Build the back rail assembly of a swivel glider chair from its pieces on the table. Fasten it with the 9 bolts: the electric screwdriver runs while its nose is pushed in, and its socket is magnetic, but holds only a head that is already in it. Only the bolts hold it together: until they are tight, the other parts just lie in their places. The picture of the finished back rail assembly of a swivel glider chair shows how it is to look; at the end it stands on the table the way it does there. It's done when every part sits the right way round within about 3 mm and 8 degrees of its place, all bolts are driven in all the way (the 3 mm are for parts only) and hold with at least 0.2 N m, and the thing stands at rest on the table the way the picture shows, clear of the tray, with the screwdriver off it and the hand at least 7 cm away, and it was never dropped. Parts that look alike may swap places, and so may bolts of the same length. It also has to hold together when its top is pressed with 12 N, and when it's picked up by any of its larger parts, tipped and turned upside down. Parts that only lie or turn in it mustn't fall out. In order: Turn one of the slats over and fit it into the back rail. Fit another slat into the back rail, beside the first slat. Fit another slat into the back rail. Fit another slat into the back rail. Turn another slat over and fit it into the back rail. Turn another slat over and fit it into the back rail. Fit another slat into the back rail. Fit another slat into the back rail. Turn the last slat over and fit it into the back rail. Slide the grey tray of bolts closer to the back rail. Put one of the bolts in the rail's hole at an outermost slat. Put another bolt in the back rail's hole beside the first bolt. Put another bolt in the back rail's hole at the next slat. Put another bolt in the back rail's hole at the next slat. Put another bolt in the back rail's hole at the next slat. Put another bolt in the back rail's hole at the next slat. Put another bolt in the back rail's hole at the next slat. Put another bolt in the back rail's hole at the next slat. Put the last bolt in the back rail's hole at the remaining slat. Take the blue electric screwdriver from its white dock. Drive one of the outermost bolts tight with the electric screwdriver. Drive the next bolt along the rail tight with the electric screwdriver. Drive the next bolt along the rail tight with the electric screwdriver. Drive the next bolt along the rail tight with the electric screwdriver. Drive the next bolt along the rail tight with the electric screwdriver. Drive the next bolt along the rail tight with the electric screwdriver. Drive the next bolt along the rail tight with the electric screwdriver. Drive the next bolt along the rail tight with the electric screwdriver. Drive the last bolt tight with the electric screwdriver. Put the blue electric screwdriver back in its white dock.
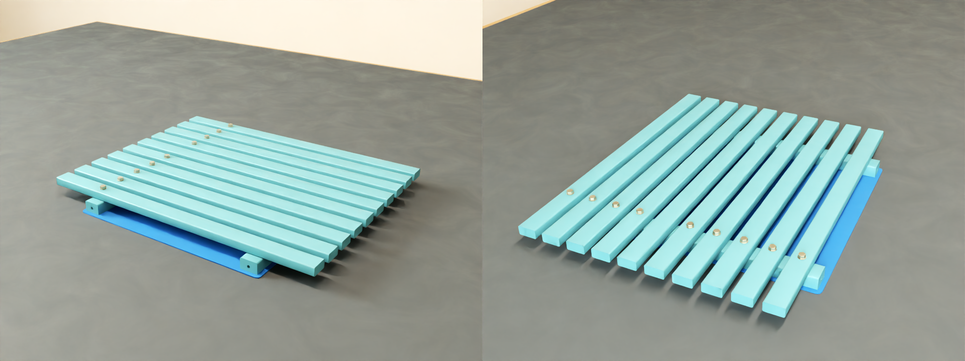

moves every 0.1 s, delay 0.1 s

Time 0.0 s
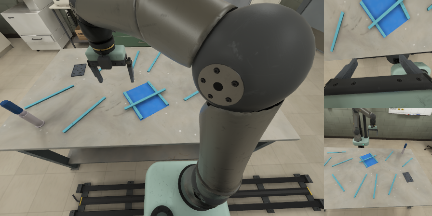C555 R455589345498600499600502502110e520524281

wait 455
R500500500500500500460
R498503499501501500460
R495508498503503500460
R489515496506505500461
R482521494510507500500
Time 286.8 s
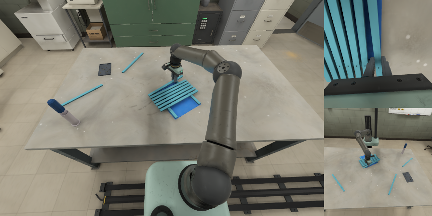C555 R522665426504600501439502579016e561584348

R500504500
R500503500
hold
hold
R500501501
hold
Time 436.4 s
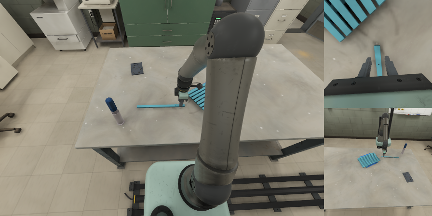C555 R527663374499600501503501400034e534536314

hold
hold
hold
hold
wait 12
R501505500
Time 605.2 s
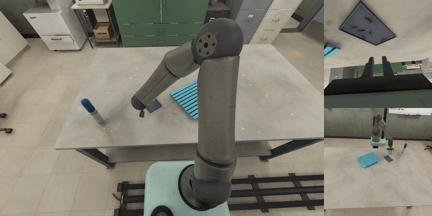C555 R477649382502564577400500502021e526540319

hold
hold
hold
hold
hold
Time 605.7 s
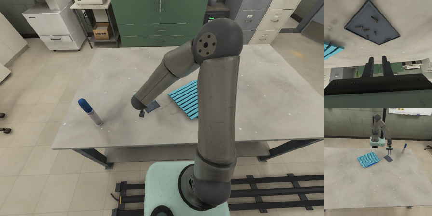C555 R477649382502564577400500502021e528540319

hold
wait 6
R500503500
R500509499
R500518498
R501526497
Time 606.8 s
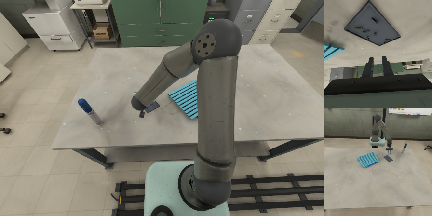C555 R477651382502564577400500502021e528541320

R501527498
R501521498
R501513498
hold
hold
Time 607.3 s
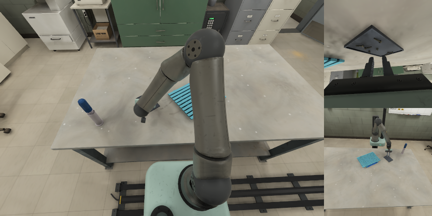C555 R477662380502564577400501502021e525549329

R500500500
hold
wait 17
R500503501500500500493
R500510502
R500514503500499500500
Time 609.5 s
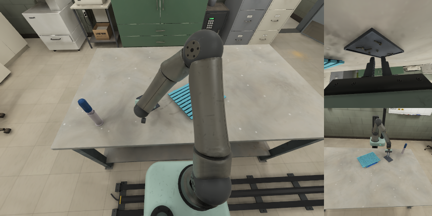C555 R477664381502564577400501502014e525550330

R499514502
R499510501
R500505500
hold
hold
R500502500499500500486
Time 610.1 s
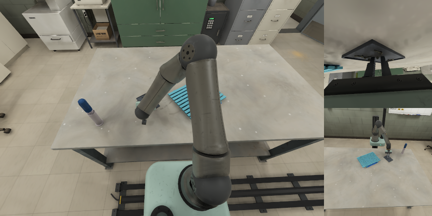C555 R477669381501563577400501501014e524554333

hold
hold
hold
hold
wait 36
R502496501
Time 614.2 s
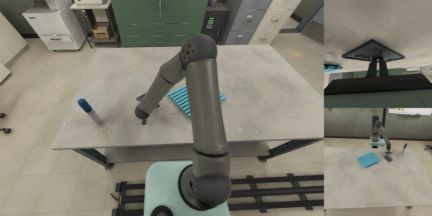C555 R477668381502563577400501501006e524554333

R505488501
R512476502498501500500e516478482
R521469503494503500500
R533476504489505500500
R540488504485507500500
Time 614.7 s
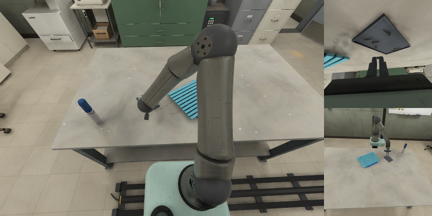C555 R484658382504568573400501504006e530545325

R544496505484508501500
R545498505484509502500
R544499504483509503500e525494490
R544500504483508503500
R544500505483508504500
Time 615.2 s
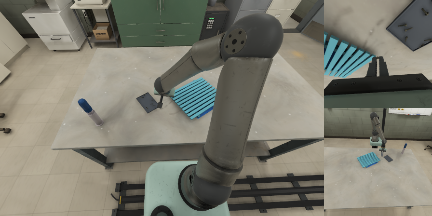C555 R508656385510587548402501520006e542537314

R543500505483508504500
R543499504483508504500e544515506
R542499504484508505500
R543500504484508506500
R543500503484508506500
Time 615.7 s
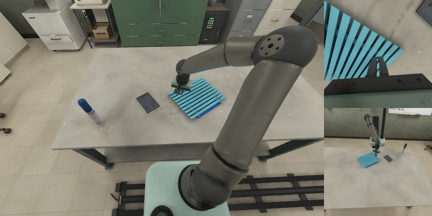C555 R532655387507598517406501534006e563542316

R544501503485509506500
R545501504485509507500
R545500505485508507500
R544499505485508508500
R544500505485508508500
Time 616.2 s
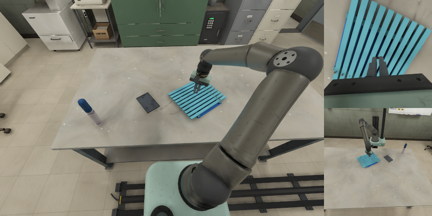C555 R556655389494599488413501549006e581555319

R545501505485508509500
R543500505486508509500
R542500505487508509500
R538505504488508509500
R533512503490506507500
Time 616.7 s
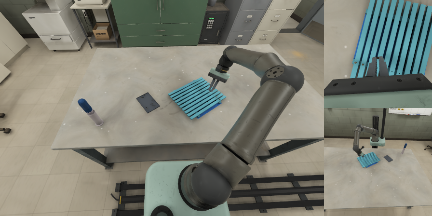C555 R580655392473590465421500562006e592573326

R521515502494504504500
R508516500497502502500
R501511499
hold
hold
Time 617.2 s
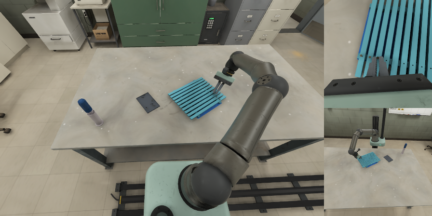C555 R588661392466585460425501566006e595586331

R500500501
hold
hold
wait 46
R500502500
R500503500
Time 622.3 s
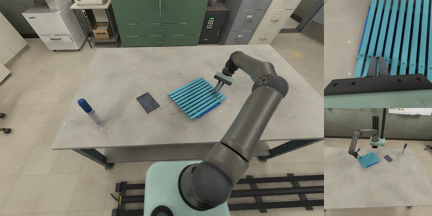C555 R588661393466585460424501566006e595586331

R500504500
R500503500
hold
hold
hold
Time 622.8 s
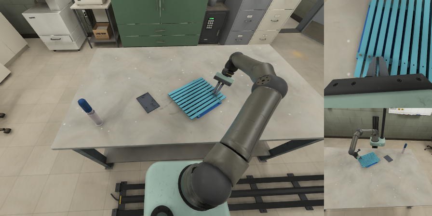C555 R588663393466585460424501566006e595587331

hold
hold
hold
hold
hold
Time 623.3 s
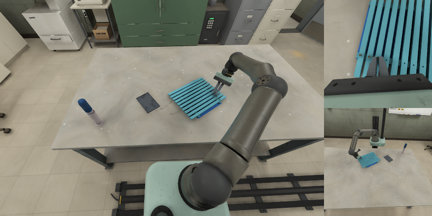C555 R588663393466585460424501566006e595587331

hold
hold
hold
hold
hold
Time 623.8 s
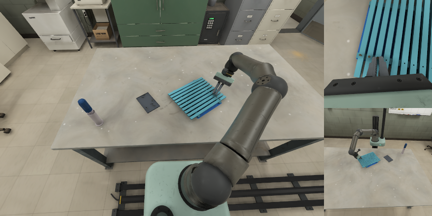C555 R588663393466585460424501566006e595587331

hold
hold
hold
hold
hold
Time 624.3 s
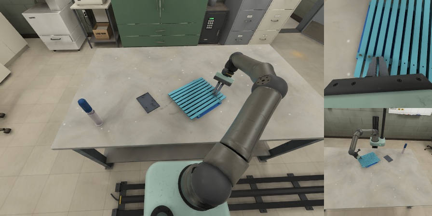C555 R588663393466585460424501566006e595587331

hold
hold
hold
hold
hold
hold
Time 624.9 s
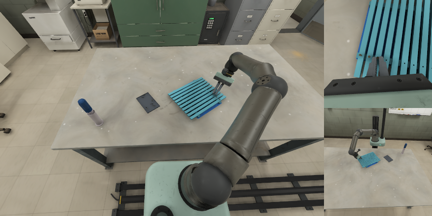C555 R588663393466585460424501566006e595587331

hold
hold
hold
hold
hold
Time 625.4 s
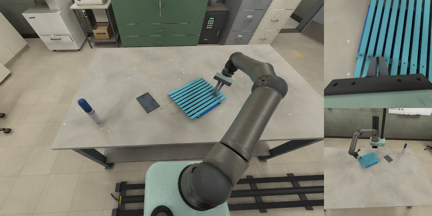C555 R588663393466585460424501566006e595587331

hold
hold
hold
hold
hold
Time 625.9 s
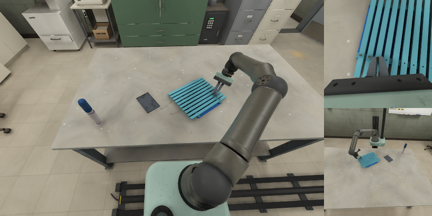C555 R588663393466585460424501566006e595587331

hold
hold
hold
hold
hold
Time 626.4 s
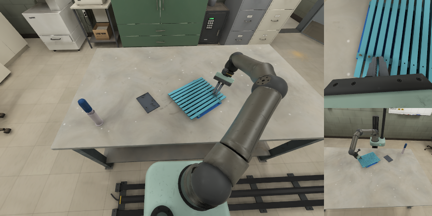C555 R588663393466585460424501566006e595587331

hold
hold
hold
hold
hold
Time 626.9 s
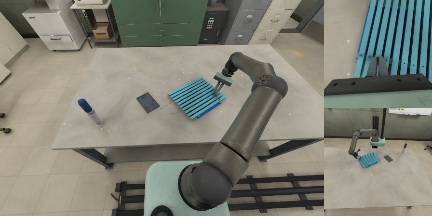C555 R588663393466585460424501566006e595587331

R500501500
R500502500
R500503500
hold
hold
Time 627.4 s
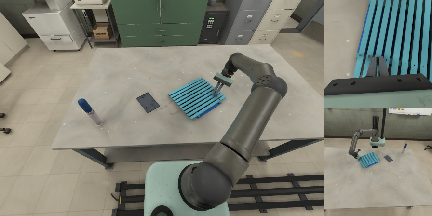C555 R588664393466585460424501566006e595587331

hold
hold
hold
hold
hold
hold
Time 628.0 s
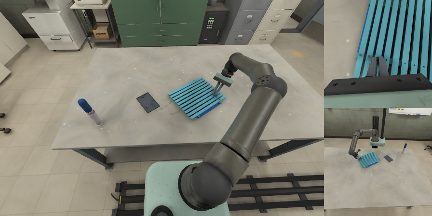C555 R588664393466585460424501566006e595587331

hold
R500500500500500500514
R500500500500500500507
hold
hold
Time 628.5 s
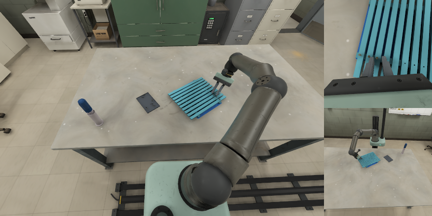C555 R588664393466585460424501566020e595587331

hold
R500496500
R500492500
R500490500
R500490500
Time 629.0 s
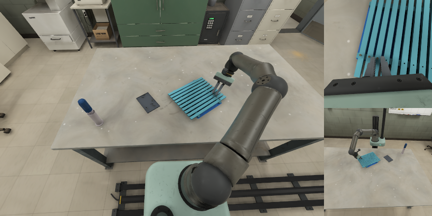C555 R588662393466585460424501566013e595586331

R500493500
hold
hold
hold
hold
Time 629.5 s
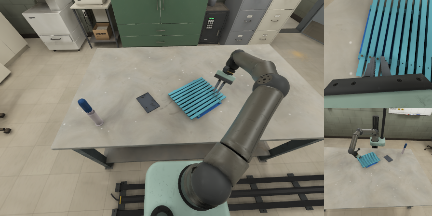C555 R588659393466585460424501566013e595585331

hold
hold
hold
hold
hold
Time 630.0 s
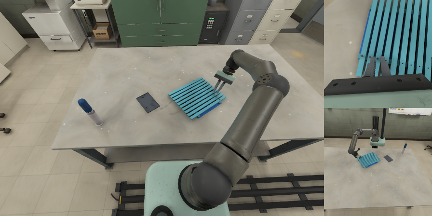C555 R588659393466585460424501566013e595585331

hold
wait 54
R499497500
R495491500
R488487499502499498500e500486494
R478485498505496495500
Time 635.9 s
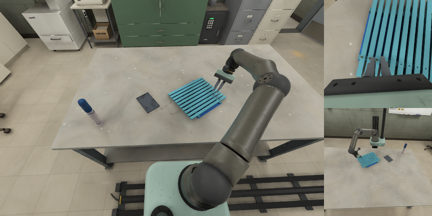C555 R586657393466585460424501565013e594584330

R469488497509494493504
R462494496511493492500
R461499495512493491500
R459501497513493491500
R459502497514492491500
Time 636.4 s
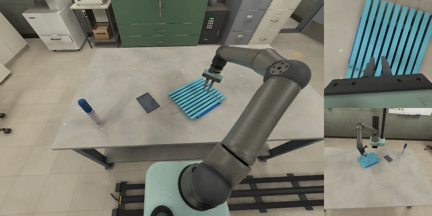C555 R567653391484595474417501556017e589567324

R459502497514492492500
R459502496515492492500
R460502497515492493500
R460501496514493493500
R460502496514493493500
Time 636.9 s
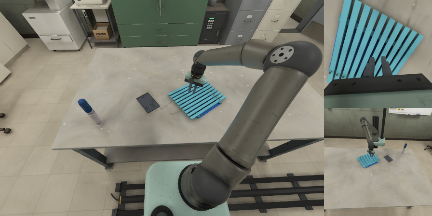C555 R545655389501600500410501543017e577551319

R460502496515492494500e470481493
R462502497516492495500
R462501498516492495500
R461500499515492495500
R461500498515492495500
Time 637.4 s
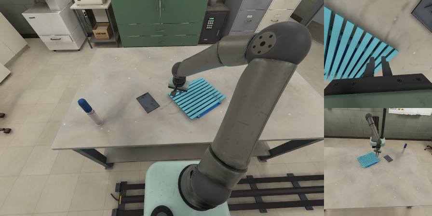C555 R523655387510595529404501530017e558540315

R461501497516492496500
R460501496516493497500e465495498
R460502496516493497500
R460502497516492497500
R460502498516492498500
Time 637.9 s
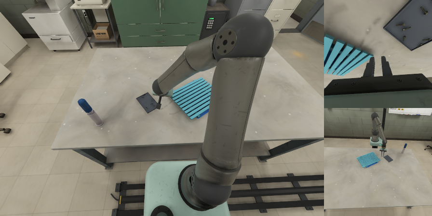C555 R502656385510581557401501515017e538536314

R462503498516493499500
R465507497515493500500
R473510498512494500500e488520523
R485513499506497500500
R495512500502499500500
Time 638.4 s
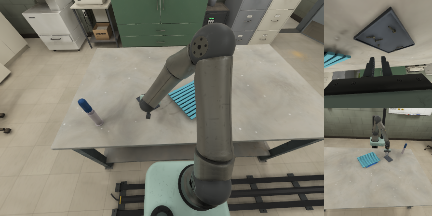C555 R484660384503564576400501504017e528544324

R499506500
hold
R500500500
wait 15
R500503500500500500493
R500509501
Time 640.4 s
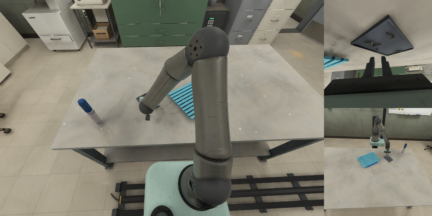C555 R483662384503564577400501503017e527547327

R500513502
R500514502
R500511501
R500506500
R500501500
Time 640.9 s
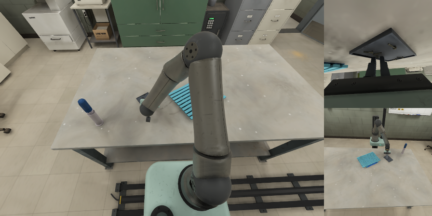C555 R483668385503564577400501503010e526552332

hold
R500501500500501500490
hold
hold
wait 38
R502495500
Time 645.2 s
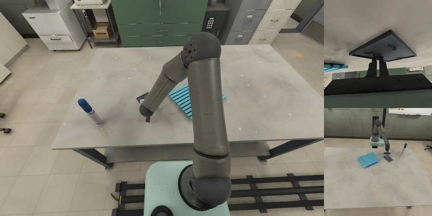C555 R483668385504563577400501504006e525552332

R505487501
R513477502497501500500
R522471503494503500500
R531476504489505501500
R537487505485507501500
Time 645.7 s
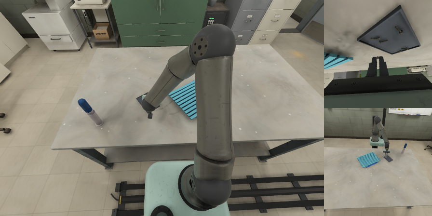C555 R489660386505567574400501506006e530543323

R539494506484508501500
R539496505484508502500e518492488
R539499505483508503500
R539500504483508504500
R538501504484508504500
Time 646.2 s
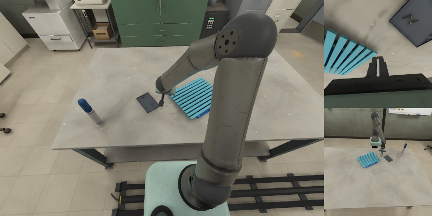C555 R510655389511586550402501520006e540536314

R540501504484508504500
R539500505483508505500
R539499505483508505500
R540500505484507506500
R540501505485507507500
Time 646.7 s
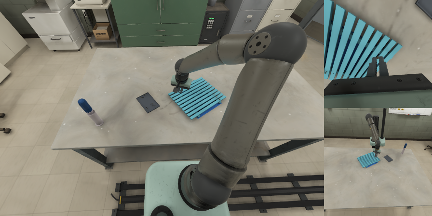C555 R531655391509598520406501535006e560542317

R541501505485508507500
R540501504485508507500
R540501504485508507500e529529511
R540500505485508507500
R540500505485508508500
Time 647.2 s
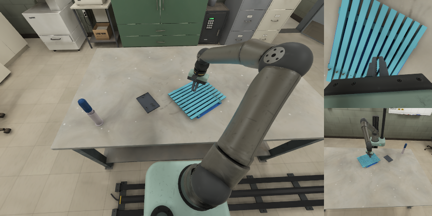C555 R554655394496600491412500548006e578555322

R539500505486508509500
R540500505486508509500
R539500505486508509500
R535506505488507509500
R530514504490506508500
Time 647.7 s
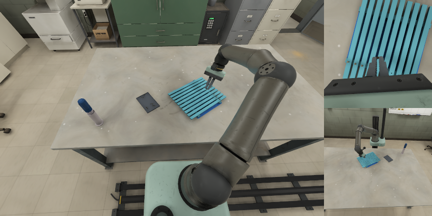C555 R575654396476591467420501561006e588574330

R519517503494504505500
R507516502
R501510501499500499500
hold
R500500500500500500500
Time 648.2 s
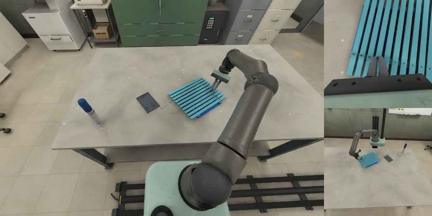C555 R584661398466585460424501565006e590588336

hold
hold
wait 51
R500501500
hold
R500502501
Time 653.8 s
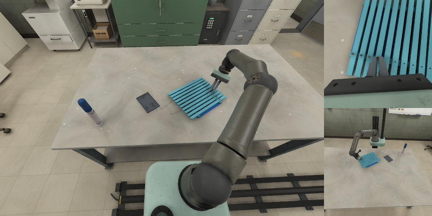C555 R584661398466585460424501565006e590588336

R499503501
R499504500
hold
R500502500
hold
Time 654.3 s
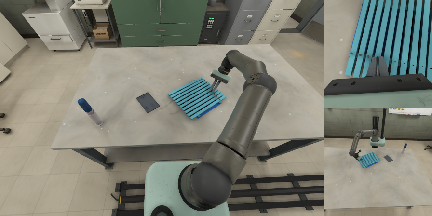C555 R584662398466585460424501565006e590589336

hold
hold
hold
hold
hold
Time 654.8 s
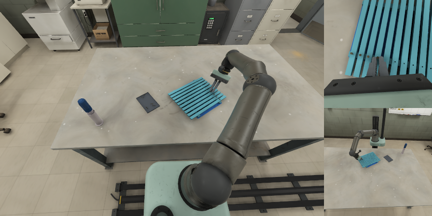C555 R584662398466585460424501565006e590589336

hold
hold
hold
hold
hold
